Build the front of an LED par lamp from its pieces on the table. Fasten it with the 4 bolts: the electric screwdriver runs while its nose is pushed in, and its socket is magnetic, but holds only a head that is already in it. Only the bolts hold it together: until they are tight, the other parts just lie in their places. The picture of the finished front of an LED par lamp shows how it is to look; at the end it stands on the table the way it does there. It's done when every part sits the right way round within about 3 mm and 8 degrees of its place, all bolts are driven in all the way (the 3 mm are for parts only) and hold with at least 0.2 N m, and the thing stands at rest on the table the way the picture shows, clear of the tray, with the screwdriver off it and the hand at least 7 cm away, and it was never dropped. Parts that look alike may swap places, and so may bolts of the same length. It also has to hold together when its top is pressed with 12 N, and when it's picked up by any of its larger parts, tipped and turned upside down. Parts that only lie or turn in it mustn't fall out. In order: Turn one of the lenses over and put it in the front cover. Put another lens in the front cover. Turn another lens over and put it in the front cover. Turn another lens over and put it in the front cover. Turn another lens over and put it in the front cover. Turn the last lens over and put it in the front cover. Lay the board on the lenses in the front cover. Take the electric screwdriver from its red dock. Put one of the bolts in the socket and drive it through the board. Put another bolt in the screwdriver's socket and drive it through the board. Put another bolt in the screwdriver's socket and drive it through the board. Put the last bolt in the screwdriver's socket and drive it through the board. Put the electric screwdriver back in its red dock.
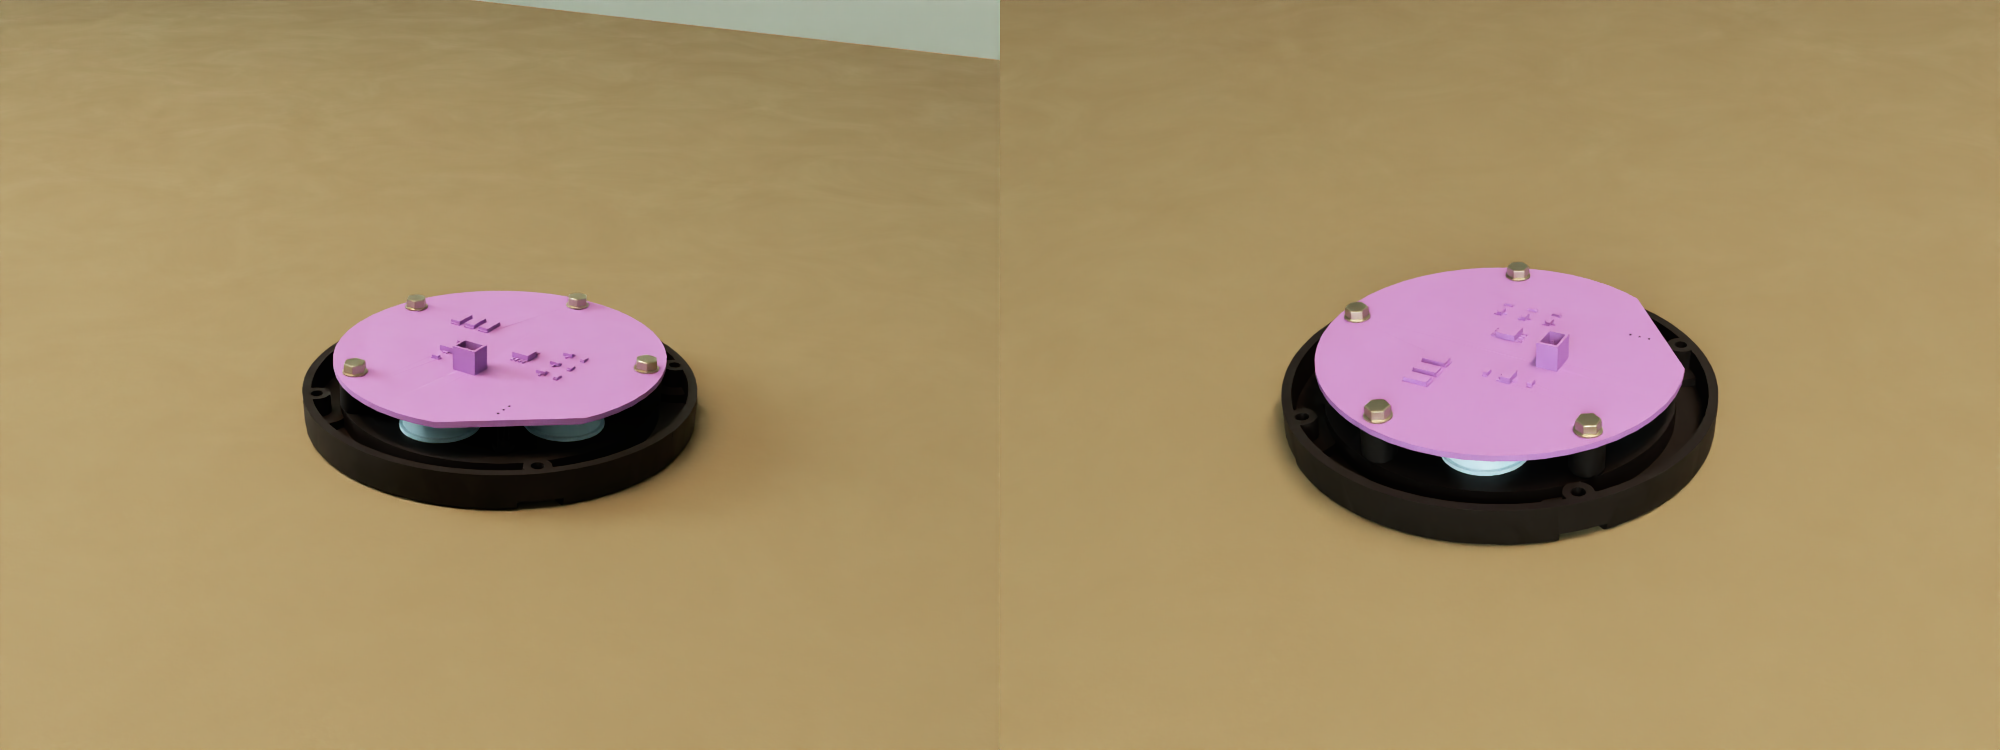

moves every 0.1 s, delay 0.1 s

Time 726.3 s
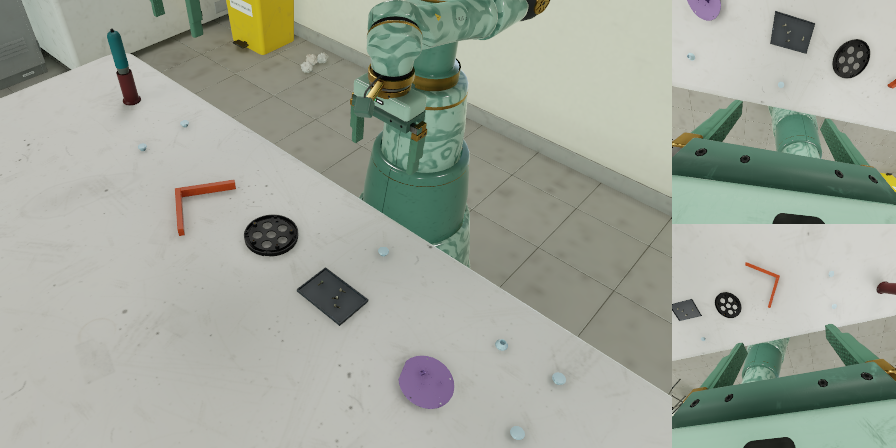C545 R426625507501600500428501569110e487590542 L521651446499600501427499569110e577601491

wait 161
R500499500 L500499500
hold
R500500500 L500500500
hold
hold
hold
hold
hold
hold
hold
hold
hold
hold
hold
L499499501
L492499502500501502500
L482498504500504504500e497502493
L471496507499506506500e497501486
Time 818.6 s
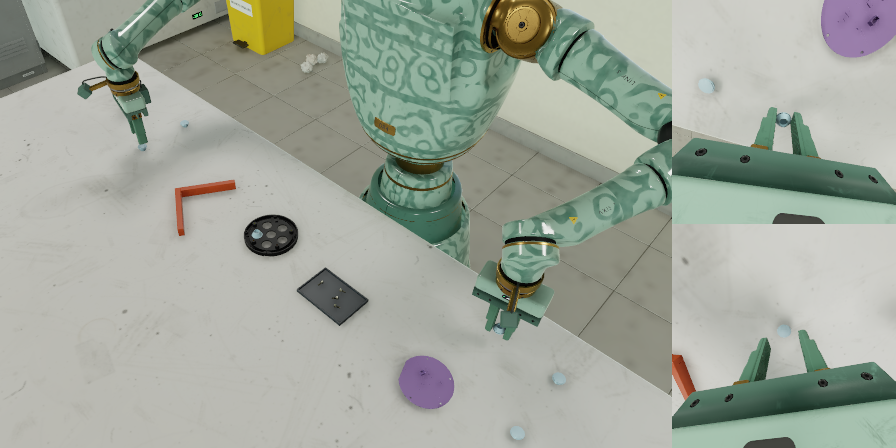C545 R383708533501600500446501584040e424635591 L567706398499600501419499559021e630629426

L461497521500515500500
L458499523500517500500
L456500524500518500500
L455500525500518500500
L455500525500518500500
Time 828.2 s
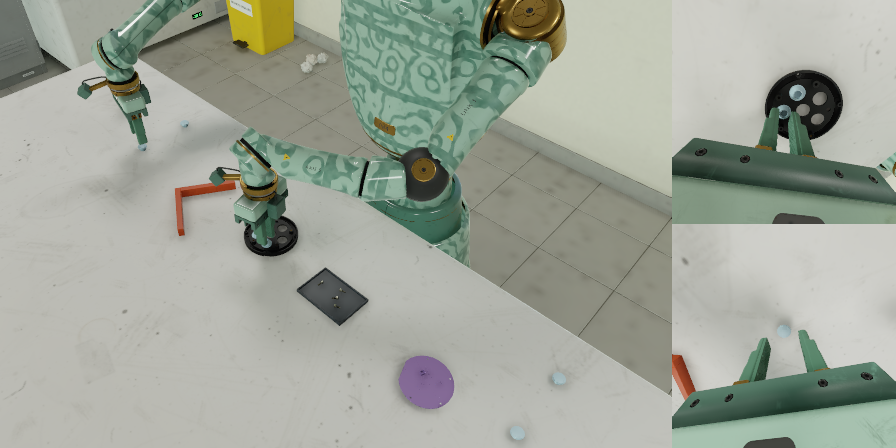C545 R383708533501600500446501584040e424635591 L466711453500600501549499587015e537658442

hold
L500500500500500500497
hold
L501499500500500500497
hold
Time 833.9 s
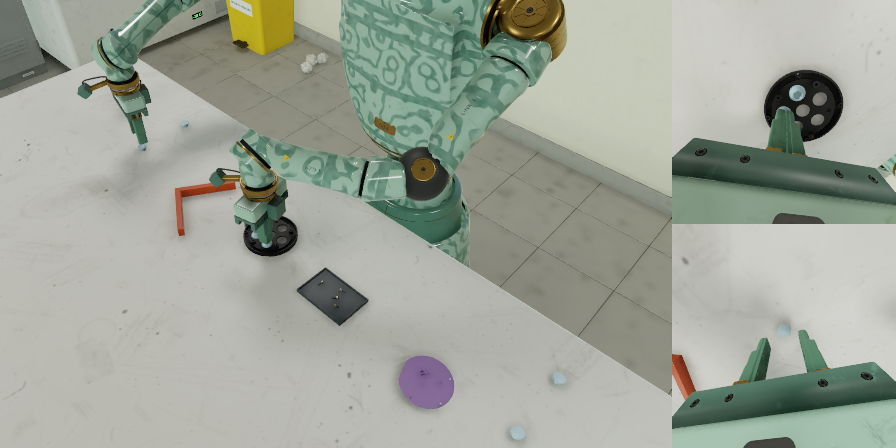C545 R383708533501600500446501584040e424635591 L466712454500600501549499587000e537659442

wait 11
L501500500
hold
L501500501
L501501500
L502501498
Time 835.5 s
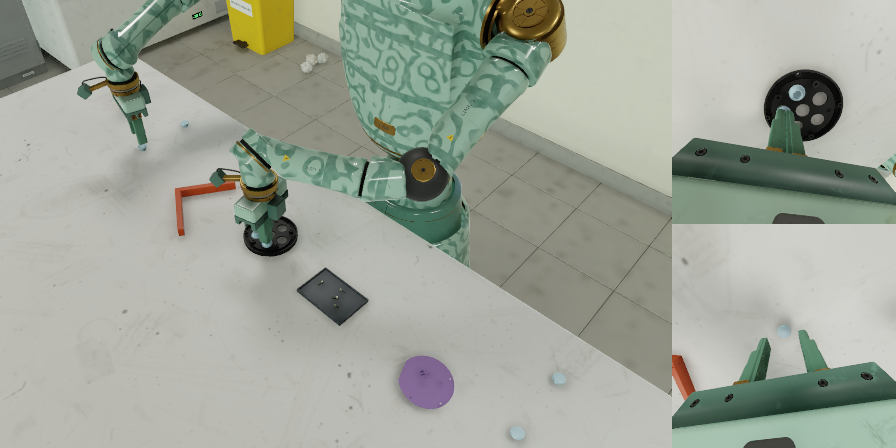C545 R383708533501600500446501584040e424635591 L466712454500600501549499587000e537659442

L501501497
L498501499
L497501501
L501501502
L504501501
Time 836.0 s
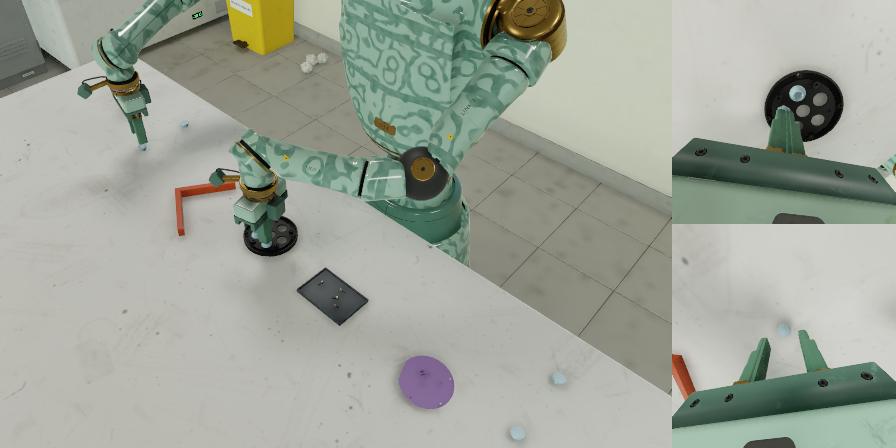C545 R383708533501600500446501584040e424635591 L465712454500600501549499587000e536659442

L503501498
L500501497
L498501499
L498502502
L501501502
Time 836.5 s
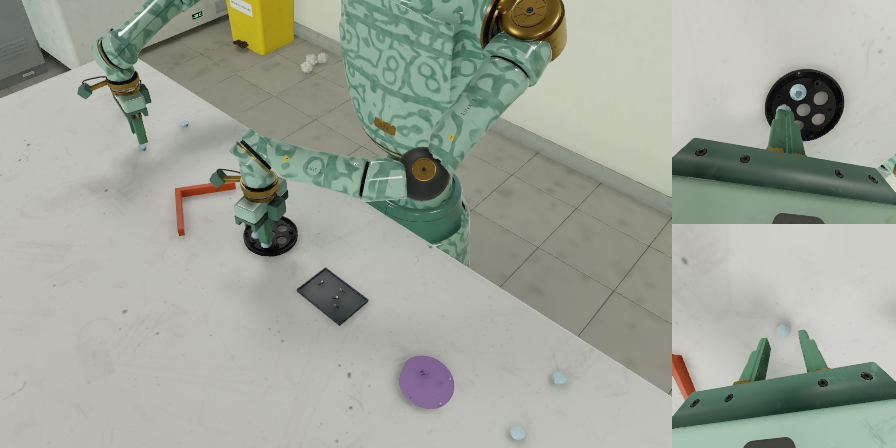C545 R383708533501600500446501584040e424635591 L466712454500600501549499587000e536659442

L503501501
L502501498
L500501498
L499501500
L499501502
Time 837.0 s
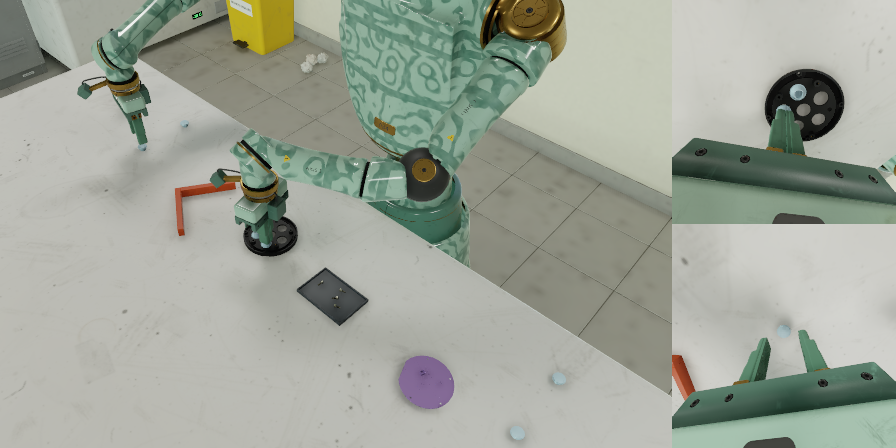C545 R383708533501600500446501584040e424635591 L466712453500600501549499587000e537659442

L502501501
hold
L501501499
L500501499
L499501501
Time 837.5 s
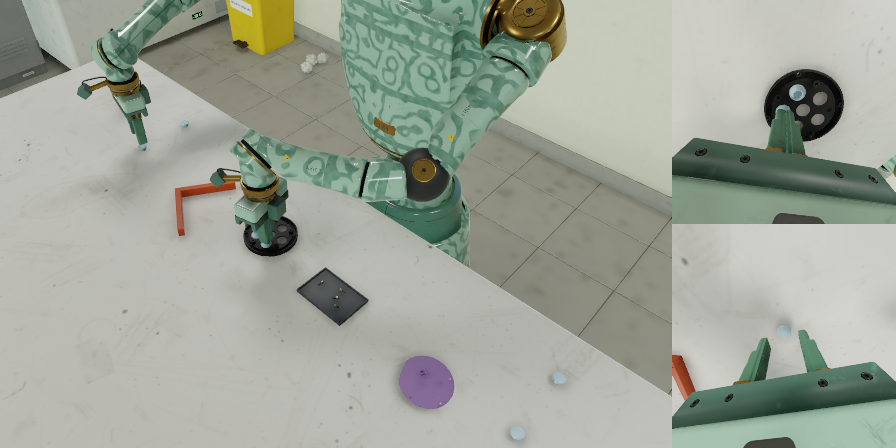C545 R383708533501600500446501584040e424635591 L466712453500600501549499587000e537659442

L500501501
L501501500
L502501500
L501501500
hold
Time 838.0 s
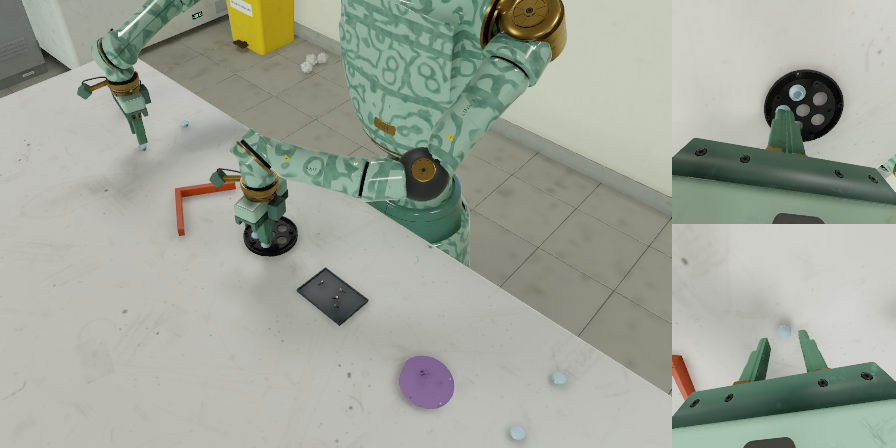C545 R383708533501600500446501584040e424635591 L466712454500600501549499587000e537659442

L500502500
hold
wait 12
L500501500
L500499500
L500495500
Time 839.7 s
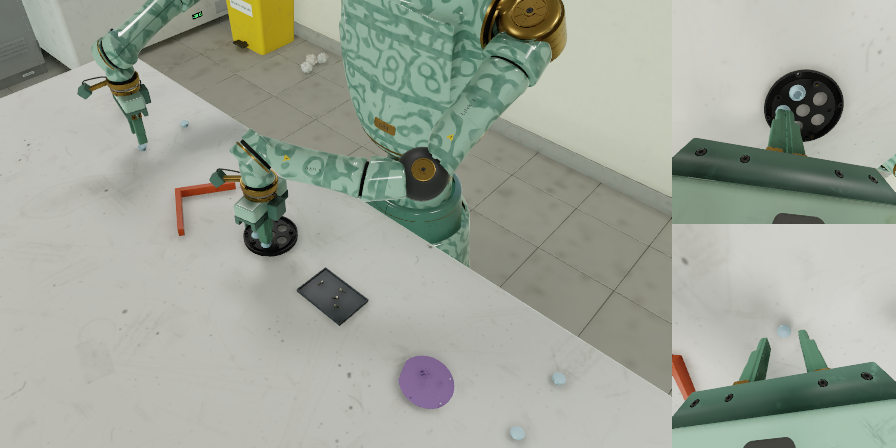C545 R383708533501600500446501584040e424635591 L466712454500600501549499587000e537659442

L500491499
L499487500
L498485501500498500500
L492488503500494500500
L486494504500490500500
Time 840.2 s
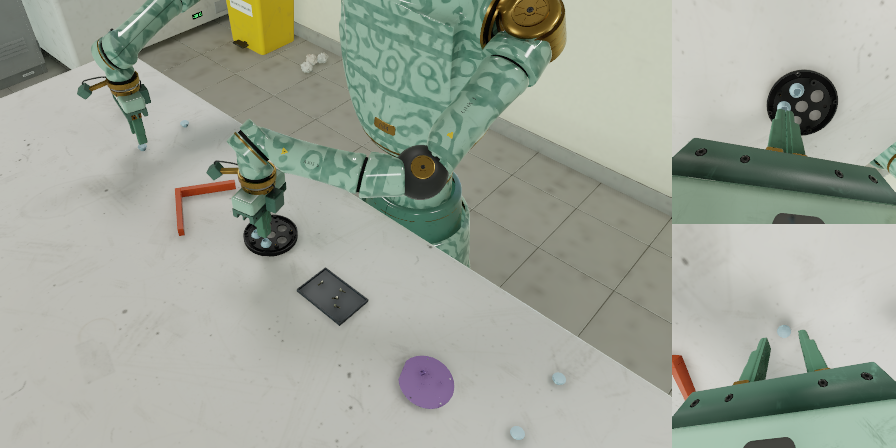C545 R383708533501600500446501584040e424635591 L464706454500600501545499589000e535656442

L482499504500487500500
L481503505500485500500
L484504504500487500500
L489503503499491500500
L494502501499496501500
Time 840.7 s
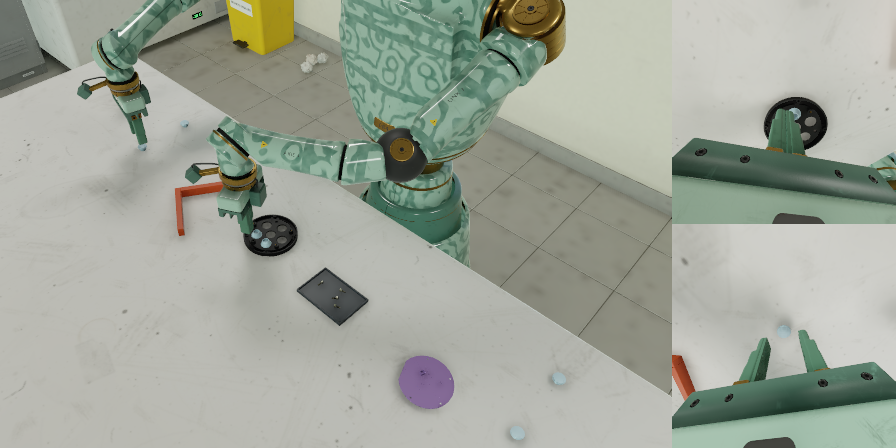C545 R383708533501600500446501584040e424635591 L456707456501600501524499597000e527652449

hold
hold
hold
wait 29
L503500500
L507500499
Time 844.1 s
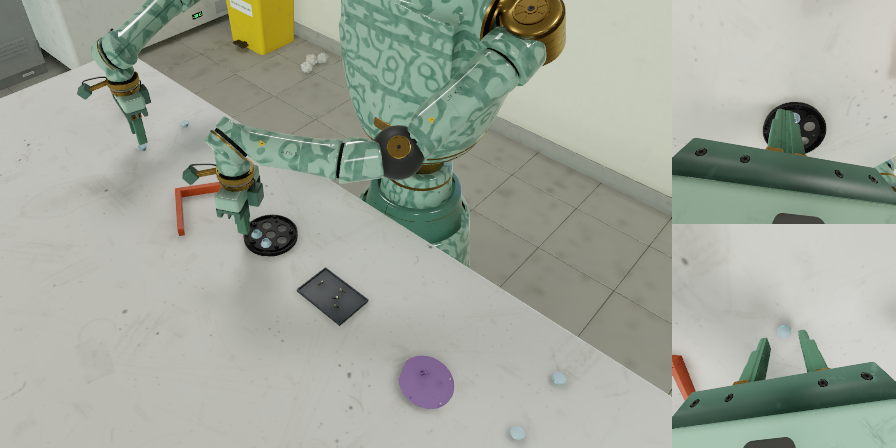C545 R383708533501600500446501584040e424635591 L455707456500600501524499597000e527653449

L513501498
L517502497
L519503496
L518504496
L512504497
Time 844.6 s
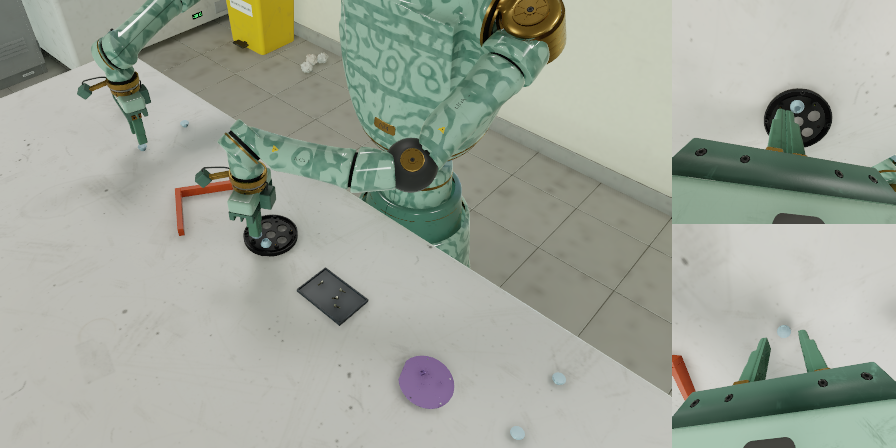C545 R383708533501600500446501584040e424635591 L464709454500600500524500597000e535657443

L507505499
L503505500
L501503500
L501502500
L501503500500499500500
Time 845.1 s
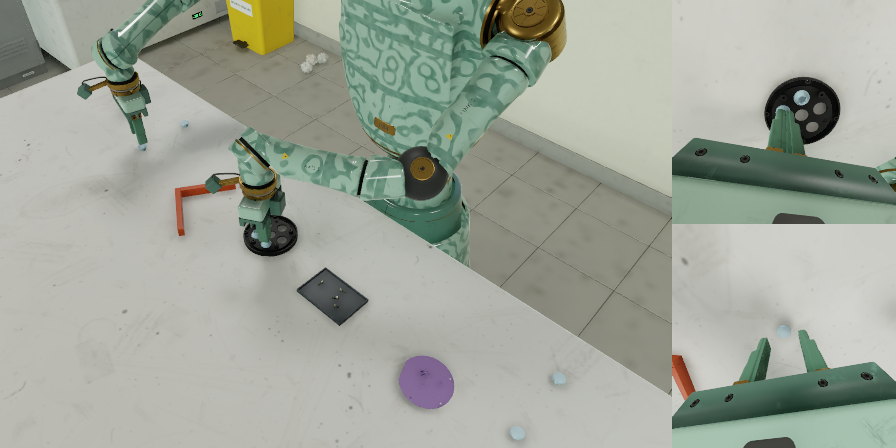C545 R383708533501600500446501584040e424635591 L465711454500600501524499597000e536658442

hold
L500501500
hold
L501501500
L501501499
L502501499
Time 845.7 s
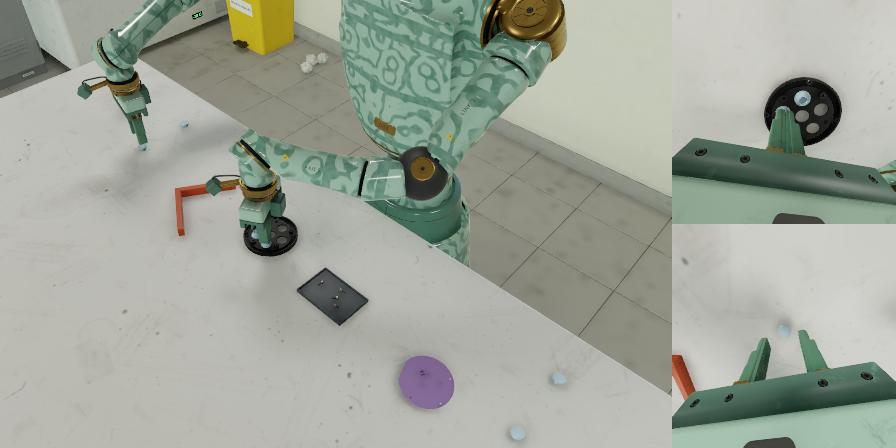C545 R383708533501600500446501584040e424635591 L466712454500600501523499597000e536658442

hold
L502501499
L503501500
L503501501
L502501502
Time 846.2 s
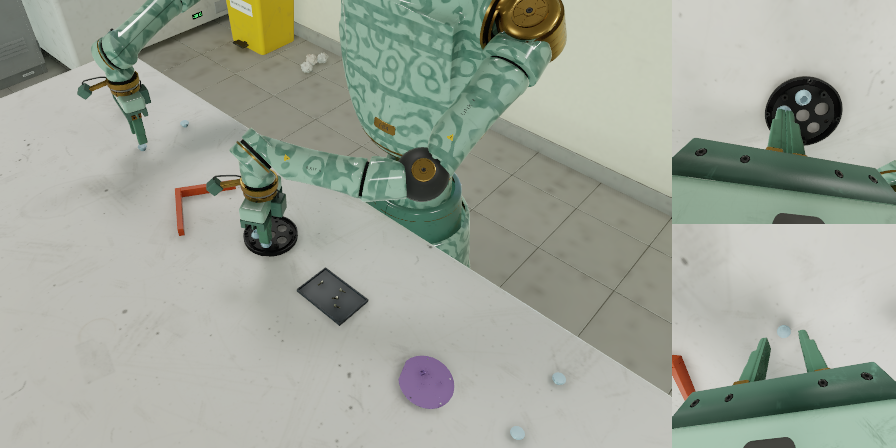C545 R383708533501600500446501584040e424635591 L466712454500600501523499597000e537659442

L501501502
L500501503
L499501503
L499501502
L498500500
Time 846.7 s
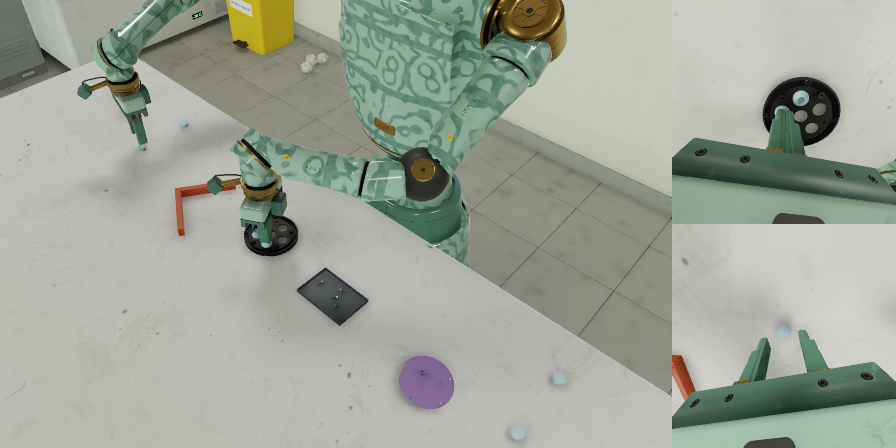C545 R383708533501600500446501584040e424635591 L466712455500600501523499597000e536659443

L499499499
hold
L501499499
hold
L502500499
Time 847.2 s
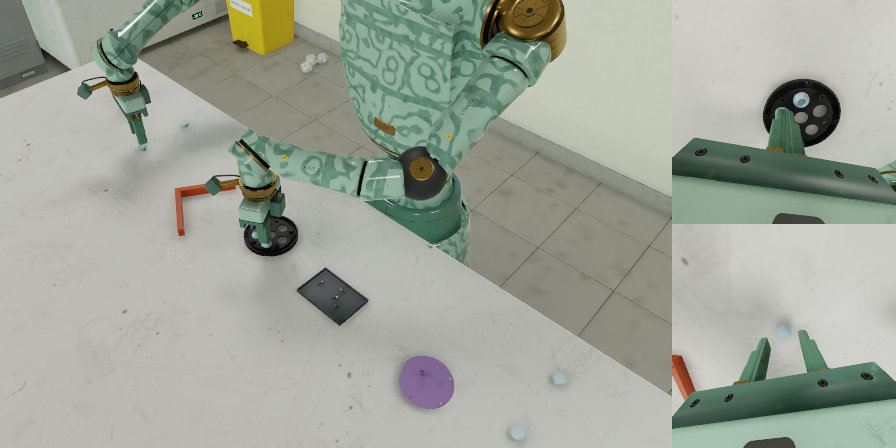C545 R383708533501600500446501584040e424635591 L465712454500600501523499597000e536658443

L501500499
L501500499
hold
hold
hold
L500500501
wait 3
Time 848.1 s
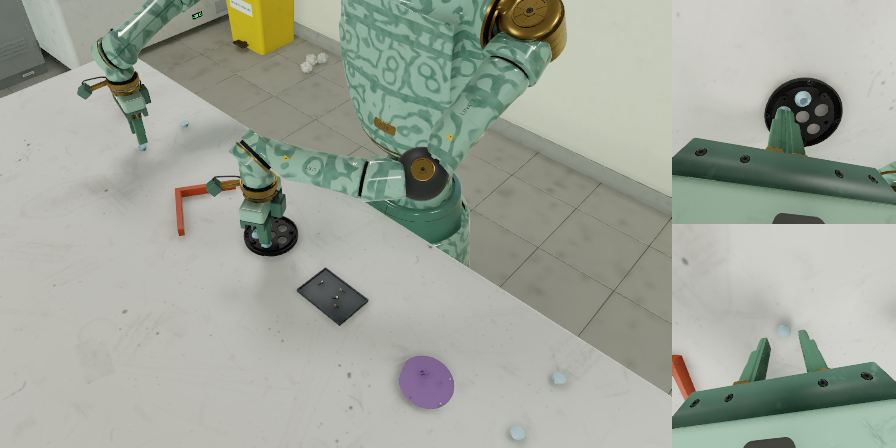C545 R383708533501600500446501584040e424635591 L466712454500600501523499597000e536659442

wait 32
R500500500
R500503500 L500499500
R500506500500500500492 L500496500
R500510501 L500491500
R501512501 L501488500
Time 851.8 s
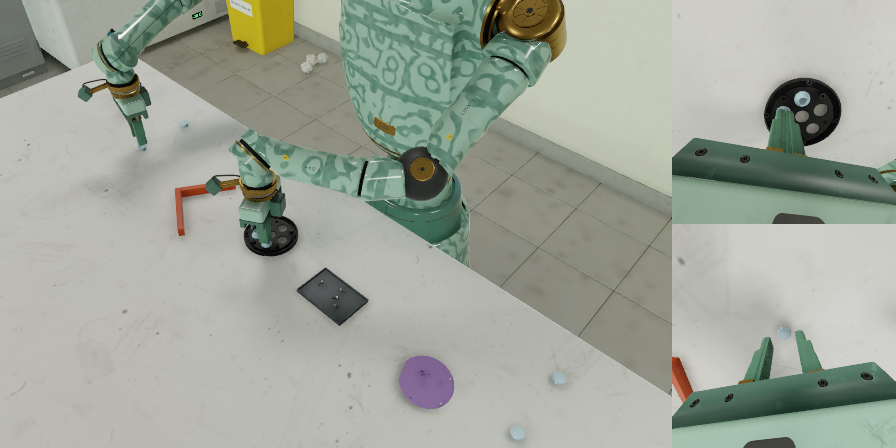C545 R382711533501600500446501584032e424637590 L465711454500600501523499597000e536658442

R501511501 L502485500501498500500
R501509500 L503484499502496500507
R500506500 L506486499504491500500
R500503500 L509489498506486501508
L510493498507485501500e512503492
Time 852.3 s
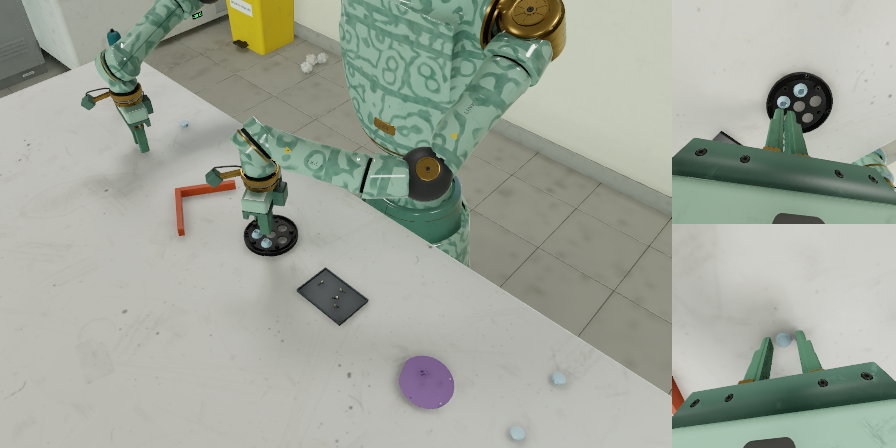C545 R383716533501600500446501584032e424639589 L468703453498600507507493599011e539656438

R501499500500500500481 L509496498506486500500
L508497499506486500500
L508498498506486500506
L509497498507486499500
L509497498507486499500
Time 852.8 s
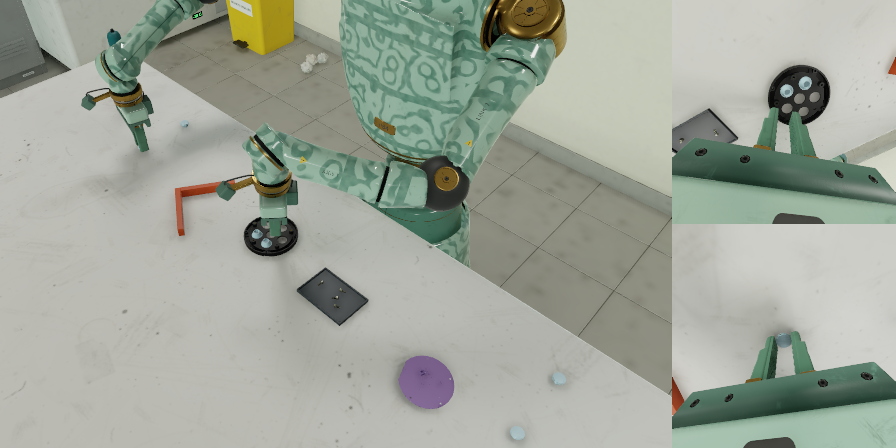C545 R383715533501600500446501584021e424638589 L472702452496598517484483597017e545657434

R500500500500500500490 L508497498507486499500
L509498498507485499507
L509498498507485498500
L509498498507486498500
L509498498507487498500
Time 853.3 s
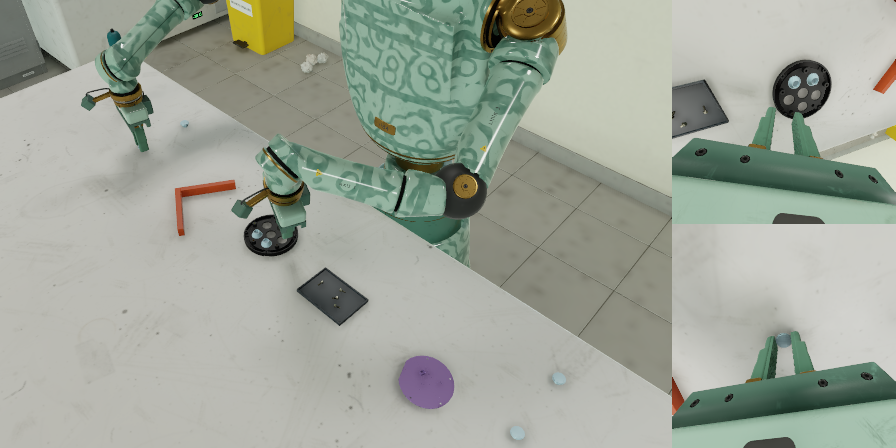C545 R383715533501600500446501584021e424639589 L477701451493596528458472586024e552658430

L508497498507486497507
L508497498507486497500
L508497498507486497500e511503497
L509497498508487497500
L509497499508487496506
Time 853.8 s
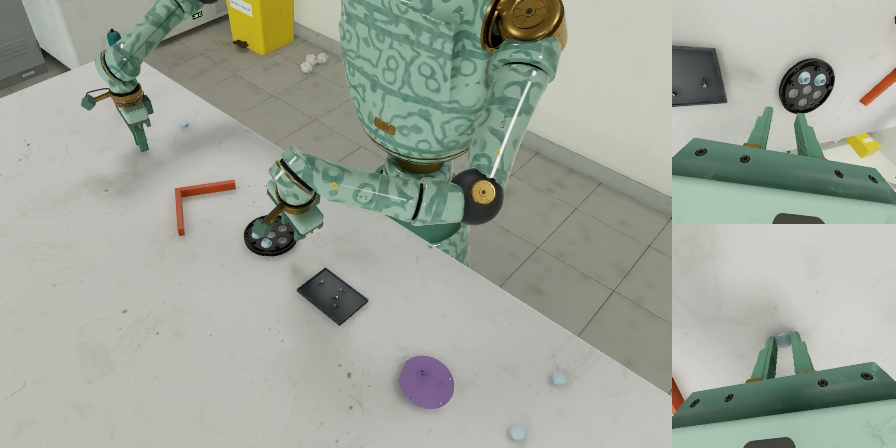C545 R383715533501600500446501584021e424639589 L481699450489592538437464568031e558659428

L509497498507487496500
L509498498507487495500
L509498497508487495500
L508497498508487495507
L509497498508487495500
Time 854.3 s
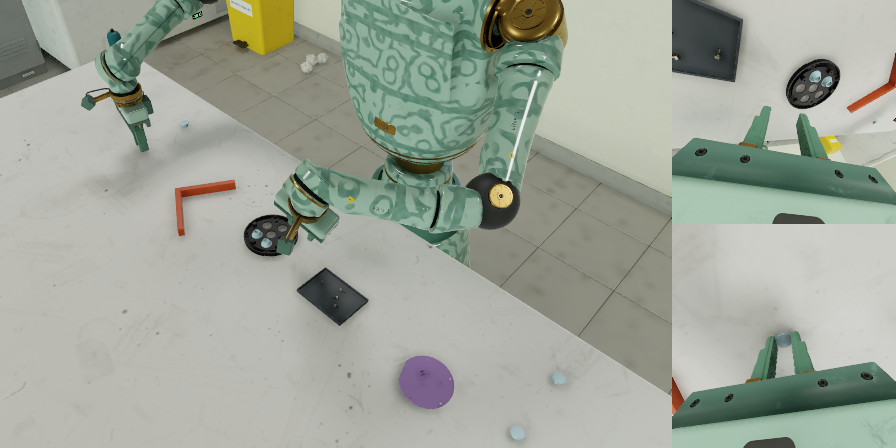C545 R383715533501600500446501584021e424639589 L485698448487587548419463546044e564658425

L509497498508488495500
L509497498508488495500
L508496498509488494507
L509496498509488493500
L509497497508488493500
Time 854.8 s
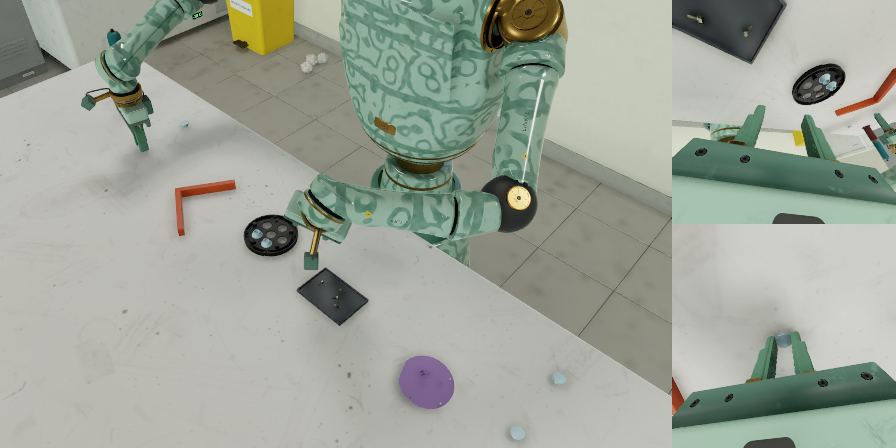C545 R383715533501600500446501584021e424639589 L490696447484580558407469518051e570657423

L509497497508488493500
L509497498508488493506e510502499
L508496498509489493500
L508497499509490493500
L509497498508490493500
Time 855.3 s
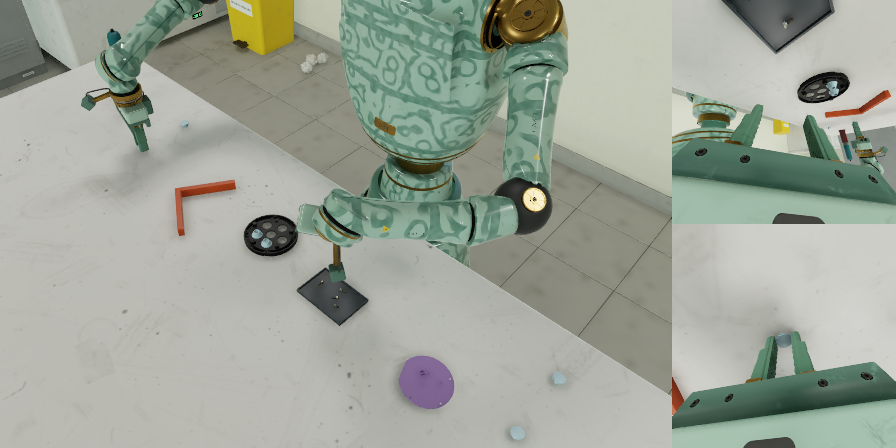C545 R383715533501600500446501584021e424639589 L494694445482573566402479496057e575657422

L509497498508490493507
L508497498508491493500
L506498498507492494500
L505498498506493494500
L506498498506493494500
